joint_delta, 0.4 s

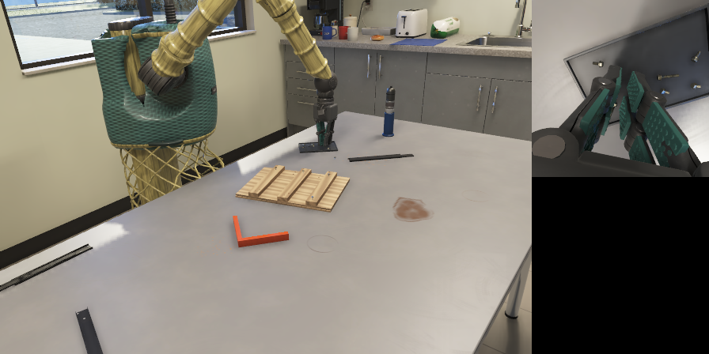R joints 133 12 21 111 -45 -36 -19, 687 -137 788, -1 -3 -100, -91 42 0, 11. Torso joints 528. Base. Camera 831 -1717 1374, -22 88 -42, 98 21 -6

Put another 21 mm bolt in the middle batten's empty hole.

R494496499498499505502500 B500500500
